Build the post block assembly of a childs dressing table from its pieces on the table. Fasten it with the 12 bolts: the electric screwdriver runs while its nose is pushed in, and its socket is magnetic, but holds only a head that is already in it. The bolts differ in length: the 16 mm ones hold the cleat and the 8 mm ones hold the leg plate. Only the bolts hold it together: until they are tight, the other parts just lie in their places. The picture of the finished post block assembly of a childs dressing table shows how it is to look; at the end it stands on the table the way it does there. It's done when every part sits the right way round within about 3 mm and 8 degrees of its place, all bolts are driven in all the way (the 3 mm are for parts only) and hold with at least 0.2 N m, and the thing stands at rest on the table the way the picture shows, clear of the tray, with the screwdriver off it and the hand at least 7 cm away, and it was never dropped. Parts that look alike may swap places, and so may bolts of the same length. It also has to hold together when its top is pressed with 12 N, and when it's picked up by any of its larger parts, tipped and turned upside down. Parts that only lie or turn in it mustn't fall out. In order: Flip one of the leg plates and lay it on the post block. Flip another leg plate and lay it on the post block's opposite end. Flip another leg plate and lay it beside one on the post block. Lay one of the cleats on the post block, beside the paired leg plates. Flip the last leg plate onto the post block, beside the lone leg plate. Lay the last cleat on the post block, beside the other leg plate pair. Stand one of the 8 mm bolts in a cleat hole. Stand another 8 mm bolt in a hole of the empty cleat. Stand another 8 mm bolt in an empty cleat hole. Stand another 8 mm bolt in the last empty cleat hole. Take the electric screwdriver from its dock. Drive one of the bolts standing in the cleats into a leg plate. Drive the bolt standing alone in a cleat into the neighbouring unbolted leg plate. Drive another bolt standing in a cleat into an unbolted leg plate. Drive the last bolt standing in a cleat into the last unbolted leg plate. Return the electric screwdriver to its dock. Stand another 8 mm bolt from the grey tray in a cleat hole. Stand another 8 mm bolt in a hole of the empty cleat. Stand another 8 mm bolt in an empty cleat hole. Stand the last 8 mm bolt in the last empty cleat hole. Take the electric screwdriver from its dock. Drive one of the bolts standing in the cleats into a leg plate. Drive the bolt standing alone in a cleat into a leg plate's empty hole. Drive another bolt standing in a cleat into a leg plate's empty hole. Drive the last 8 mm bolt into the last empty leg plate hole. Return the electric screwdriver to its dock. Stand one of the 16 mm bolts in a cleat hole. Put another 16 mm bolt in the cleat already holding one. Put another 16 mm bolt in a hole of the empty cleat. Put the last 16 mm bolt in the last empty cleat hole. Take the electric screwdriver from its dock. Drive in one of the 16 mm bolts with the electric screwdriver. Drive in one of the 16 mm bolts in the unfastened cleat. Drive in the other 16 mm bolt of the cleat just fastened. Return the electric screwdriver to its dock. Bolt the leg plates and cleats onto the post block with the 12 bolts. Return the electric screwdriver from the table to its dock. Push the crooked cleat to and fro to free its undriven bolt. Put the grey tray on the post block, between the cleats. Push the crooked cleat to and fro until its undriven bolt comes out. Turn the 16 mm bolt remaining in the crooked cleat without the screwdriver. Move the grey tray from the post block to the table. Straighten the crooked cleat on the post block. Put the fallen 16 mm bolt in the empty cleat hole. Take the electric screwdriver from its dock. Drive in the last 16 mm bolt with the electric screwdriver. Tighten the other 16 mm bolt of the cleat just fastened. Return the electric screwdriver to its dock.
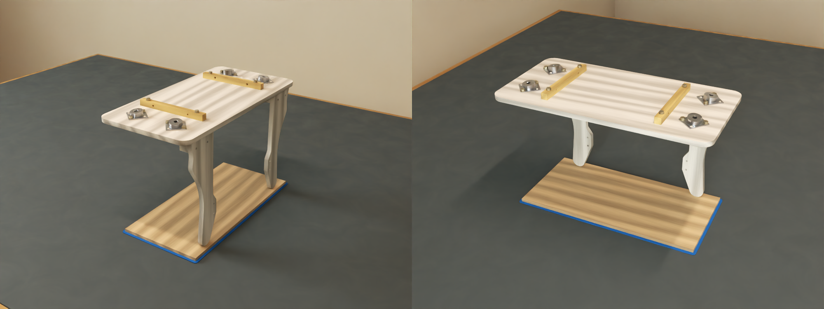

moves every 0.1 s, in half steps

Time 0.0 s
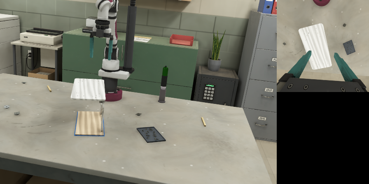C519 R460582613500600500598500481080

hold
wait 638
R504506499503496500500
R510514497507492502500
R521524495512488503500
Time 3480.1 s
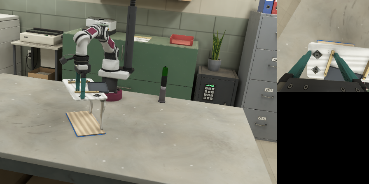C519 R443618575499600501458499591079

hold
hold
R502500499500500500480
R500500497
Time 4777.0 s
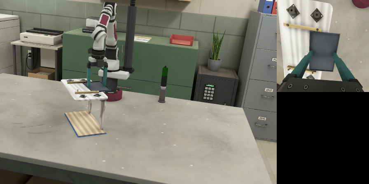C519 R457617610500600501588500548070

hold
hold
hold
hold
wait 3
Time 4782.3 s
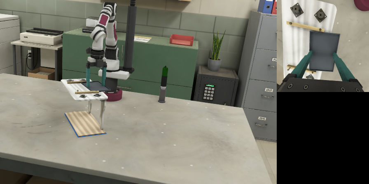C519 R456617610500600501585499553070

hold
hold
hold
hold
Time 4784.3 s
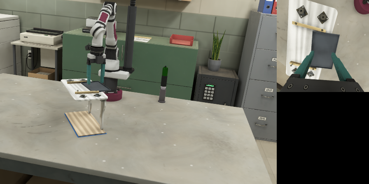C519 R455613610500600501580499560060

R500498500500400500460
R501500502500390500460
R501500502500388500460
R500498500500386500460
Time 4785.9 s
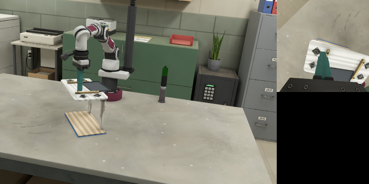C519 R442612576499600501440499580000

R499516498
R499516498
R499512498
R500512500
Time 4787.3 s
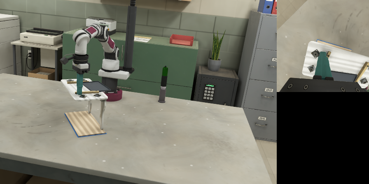C519 R442617575499600500440499580000

hold
hold
hold
hold
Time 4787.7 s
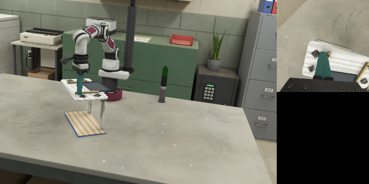C519 R442617575499600500440499580000

hold
hold
hold
hold
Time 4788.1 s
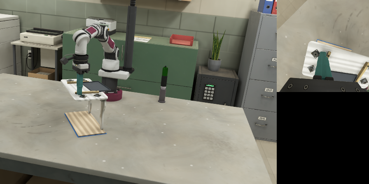C519 R442617575499600500440499580000

hold
hold
R500502500500500500528
R500500500
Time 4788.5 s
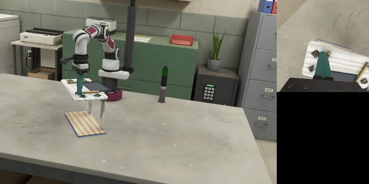C519 R442617575499600500440499580003

R498500501
R498500504
R501502502
R501502502
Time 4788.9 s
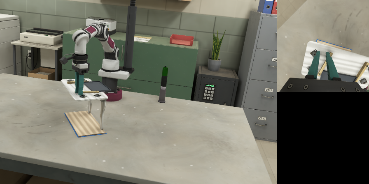C519 R442617576499600500440500580020

R501500502
hold
hold
hold
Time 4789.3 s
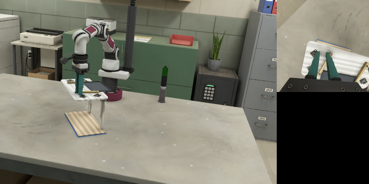C519 R442617576499600500440499580020

hold
hold
hold
hold
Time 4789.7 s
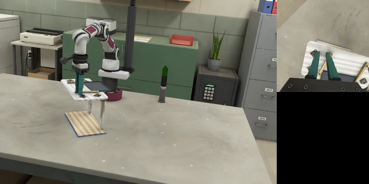C519 R442617576499600500440499580020

hold
hold
hold
hold
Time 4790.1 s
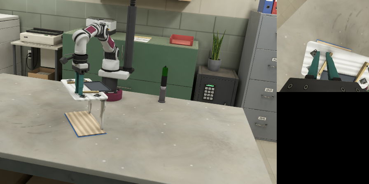C519 R442617576499600500440499580020

hold
hold
hold
hold
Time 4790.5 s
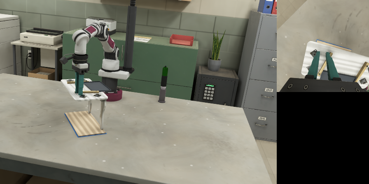C519 R442617576499600500440499580020

hold
hold
hold
hold
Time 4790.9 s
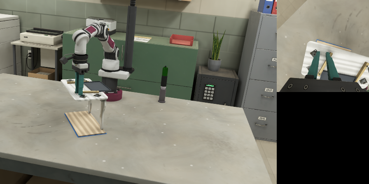C519 R442617576499600500440499580020

hold
hold
hold
hold
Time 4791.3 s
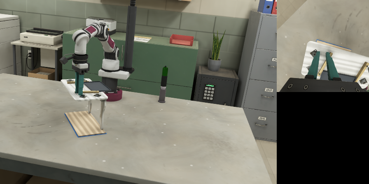C519 R442617576499600500440499580020

hold
hold
hold
hold
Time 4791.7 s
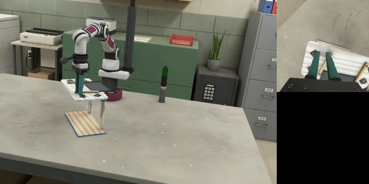C519 R442617576499600500440499580020

hold
hold
hold
hold
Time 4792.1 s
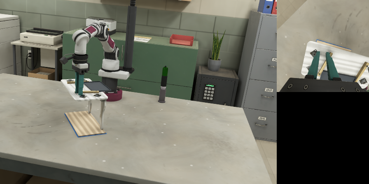C519 R442617576499600500440499580020

hold
hold
hold
hold
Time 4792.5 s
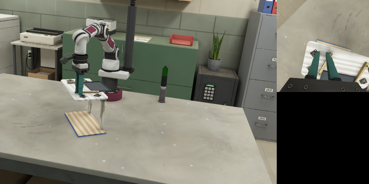C519 R442617576499600500440499580020

hold
hold
hold
hold
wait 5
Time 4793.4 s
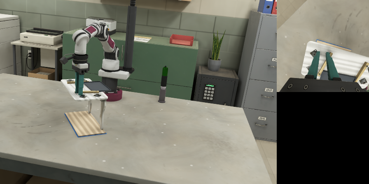C519 R442617576499600500440499580020

hold
hold
hold
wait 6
R501500502503500500489
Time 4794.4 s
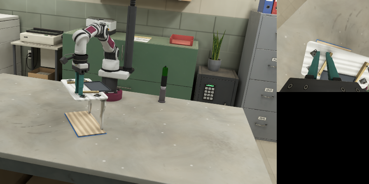C519 R442617576499600500440499580020

hold
hold
hold
R503498500500500500500
